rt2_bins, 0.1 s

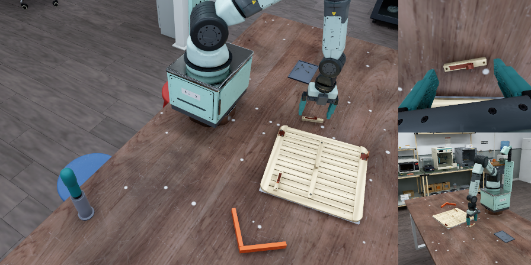R 362 159 43, 0 0 -100, 93 37 0, 93. Camera 485 -837 903, -37 57 -73, 84 54 0

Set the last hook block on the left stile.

0 127 128 128 128 128 128 3
